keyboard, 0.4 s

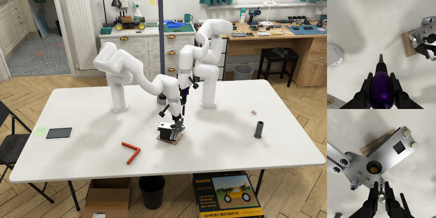R 58 1029 1368, 10 99 11, -57 -3 82, 13. L 119 940 1519, 0 100 0, -73 0 -69, 35. Camera 1938, -1 58 82, 100 2 0

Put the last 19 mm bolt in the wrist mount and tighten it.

R> a1 f3 x13 L> x35
